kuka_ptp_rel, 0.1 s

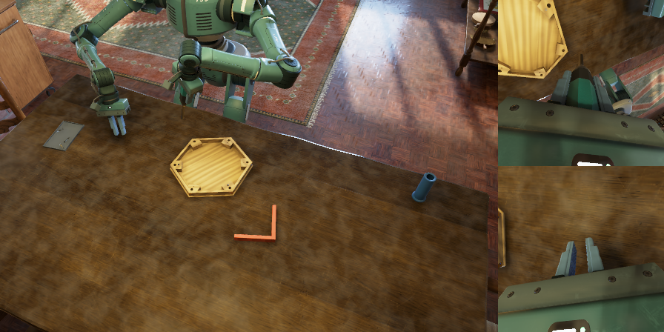R joints 50 41 -64 103 56 -74 -144, 488 -139 80, 27 22 -94, 34 -93 -13, 18. L joints 78 42 -64 106 -77 98 35, 409 125 276, -16 -29 -94, -48 -81 33, 34. Torso joints 400. Base. Camera 1259 703 1111, -59 -24 -77, -38 92 0

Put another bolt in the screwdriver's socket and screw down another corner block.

R: PTP_REL {A1 0.56, A2 1.22, A3 0.57, A4 -2.49, A5 2.45, A6 -1.04, A7 -1.92}
L: GRIP(0.0)
